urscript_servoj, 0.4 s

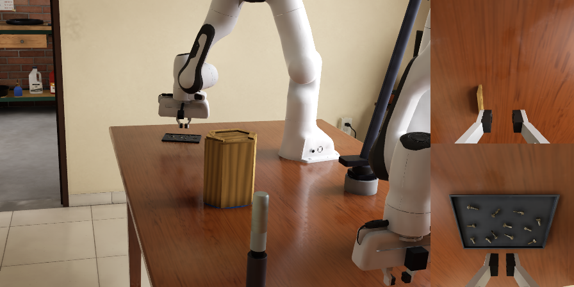R joints -28 21 -8 141 10 18 64, 430 -653 50, 0 0 -100, 95 -32 0, 10. L joints -132 6 72 169 -29 10 -120, 258 607 74, 1 0 -100, -100 -4 -1, 26. Camera 860 1435 626, -25 -92 -29, -97 25 3
servoj([-0.4935, 0.3736, -0.1438, 2.4660, 0.1665, 0.3137, 1.1133]) # right
rq_move(224) # right
servoj([-2.2960, 0.0975, 1.2501, 2.9544, -0.5026, 0.1771, -2.0884]) # left
rq_move(172) # left

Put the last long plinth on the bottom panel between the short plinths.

servoj([-0.4947, 0.3733, -0.1430, 2.4661, 0.1676, 0.3133, 1.1120]) # right
servoj([-1.8257, 0.1869, 0.6477, 2.9004, -0.8852, 0.1459, -1.8347]) # left
